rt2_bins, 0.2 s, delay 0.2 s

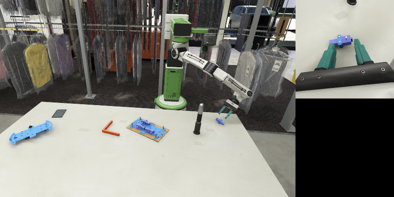R 752 341 59, 54 -64 -55, -59 -75 30, 46. Base. Camera 1981 -171 810, -88 -5 -46, -7 100 2

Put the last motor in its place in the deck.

0 132 124 122 128 128 128 131 128 128 128
